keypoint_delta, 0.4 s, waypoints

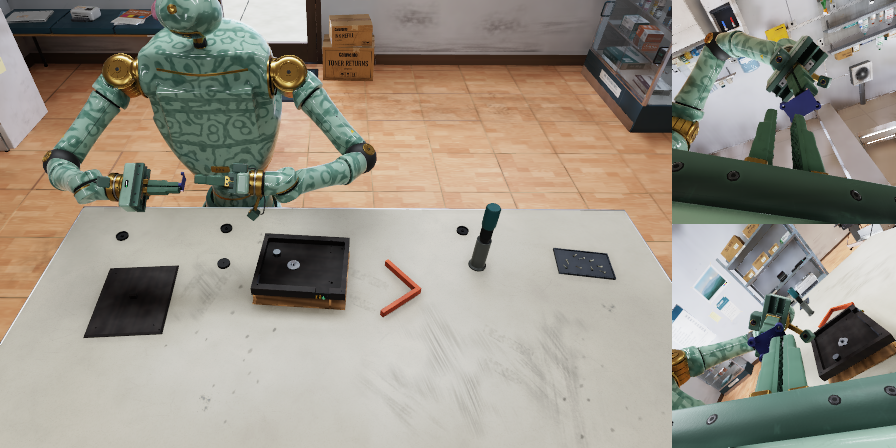R -389 717 907, 100 0 -2, -2 50 -86, 2. L -333 716 939, -99 -11 -3, 8 -55 -83, 17. Base. Camera 991, 0 68 74, 100 0 0

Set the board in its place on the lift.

R500523500500502496500497504 L500500501500500499500500499 B500500500
